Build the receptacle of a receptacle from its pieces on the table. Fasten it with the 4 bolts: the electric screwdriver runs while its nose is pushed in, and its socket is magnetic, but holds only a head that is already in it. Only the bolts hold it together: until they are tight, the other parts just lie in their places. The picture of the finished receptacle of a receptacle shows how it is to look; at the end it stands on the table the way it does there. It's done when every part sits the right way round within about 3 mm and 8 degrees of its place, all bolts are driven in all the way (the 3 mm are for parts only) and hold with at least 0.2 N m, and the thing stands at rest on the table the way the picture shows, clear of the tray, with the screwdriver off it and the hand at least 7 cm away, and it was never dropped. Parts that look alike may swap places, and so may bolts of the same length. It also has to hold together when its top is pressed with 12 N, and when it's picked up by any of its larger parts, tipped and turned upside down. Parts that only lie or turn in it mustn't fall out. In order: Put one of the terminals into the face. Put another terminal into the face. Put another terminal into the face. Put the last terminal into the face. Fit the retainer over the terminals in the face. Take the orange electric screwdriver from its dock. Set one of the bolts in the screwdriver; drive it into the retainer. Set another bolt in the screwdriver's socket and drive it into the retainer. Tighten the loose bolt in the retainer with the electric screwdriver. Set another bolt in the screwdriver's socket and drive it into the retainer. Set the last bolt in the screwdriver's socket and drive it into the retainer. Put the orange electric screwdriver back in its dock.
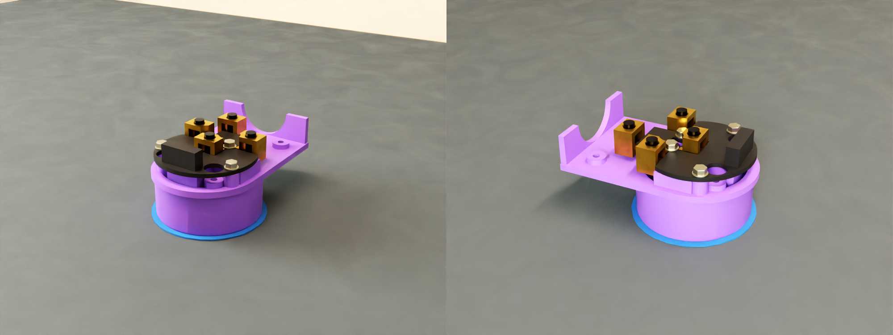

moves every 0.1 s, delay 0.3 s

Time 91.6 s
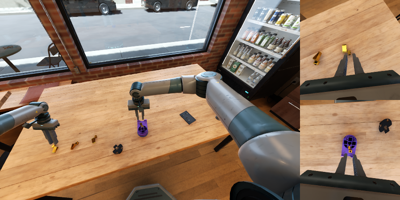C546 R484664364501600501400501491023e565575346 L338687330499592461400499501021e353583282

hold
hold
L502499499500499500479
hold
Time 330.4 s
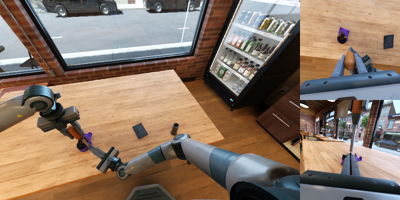C546 R408672319412501548548499588003e542637304 L408632318500600501588499548035e343580266

L501505498
L500501499
hold
hold
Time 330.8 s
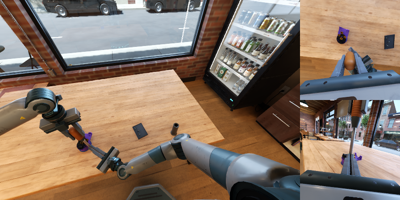C546 R408673319412502548548499588003e542637304 L409635318501600500588499548034e344582265

L501502499
hold
hold
hold
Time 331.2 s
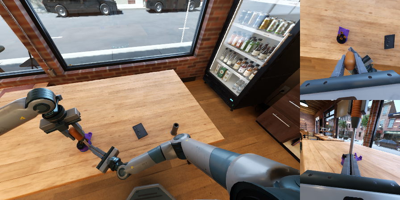C546 R408673319412502548548500588003e542637304 L408635318501600500588499548035e344581265

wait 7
Le502508499
hold
hold
hold
L501502500
L500502499
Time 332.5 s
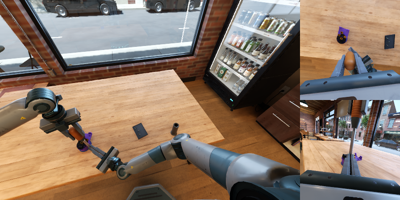C546 R407672319412502548548500588003e542637304 L408635318501600500588499548035e344583265

hold
L501502498
L501502497
L502502498
hold
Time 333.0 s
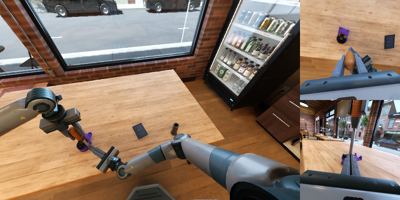C546 R407673319412502548548500588003e542637305 L408635318501600500588499548035e344583265

L502502500
hold
L501502500
hold
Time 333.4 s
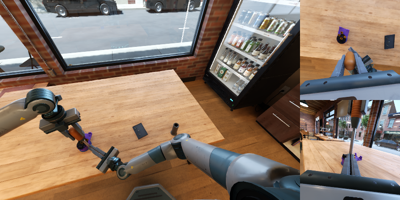C546 R408672319412502548548499588003e542637305 L408635318501600501588499548035e344583265

hold
hold
L501502498
hold
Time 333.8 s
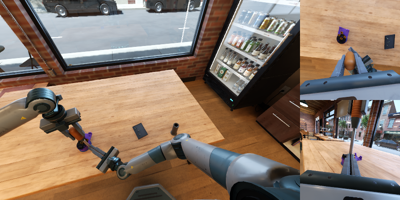C546 R408673319412502548548500588003e542637305 L408635318501600500588499548035e344583265

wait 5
L501500499
L501496499
L501491499
L501486499
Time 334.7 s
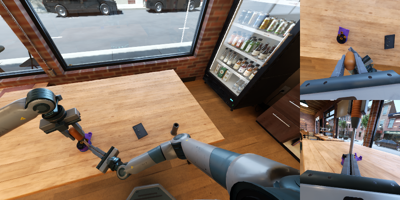C546 R408673319412502548548500588003e542637305 L408635318501600501588499548035e344583265

R502498499499500498500 L502484499
R504500498496500493500 L502486499e498490504
R504501498494500488500 L502489500
R504500497492500486500
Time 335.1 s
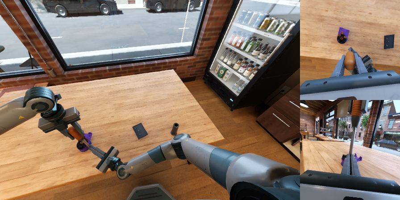C546 R407671319412501548548500588003e542637305 L408633318501600501588499548035e344582265

R502500497493499487500 L501496499
hold
hold
R501500499
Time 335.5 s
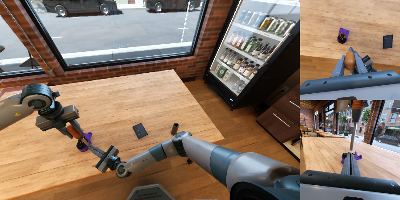C546 R408672319413512548548500588003e544635308 L408630318500600501588499548035e343579266

R502500499500500499500
hold
hold
hold
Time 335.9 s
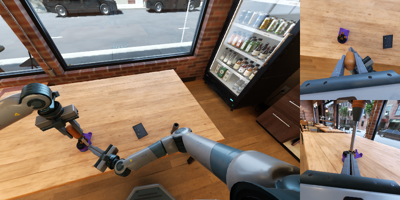C546 R408672318414520547547500588003e544632310 L408630318500600501588499548035e343579266

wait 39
L503500499
L504502498
L504506498
L503508498
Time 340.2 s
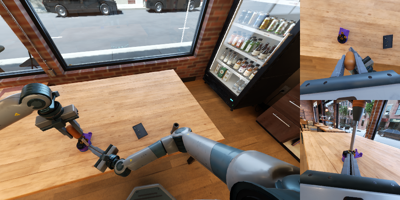C546 R408672318414521547548499588003e544632311 L408630318500600501588499548035e343579266

R501498499 L502510499
L501510499
L501510500
R500496499 L501509499
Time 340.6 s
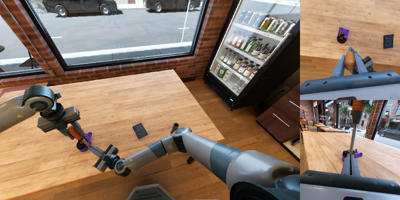C546 R408672318414521547548499588003e544632311 L409632318500600501588499548035e344580266

L501505499
L502501499
L502501499
hold
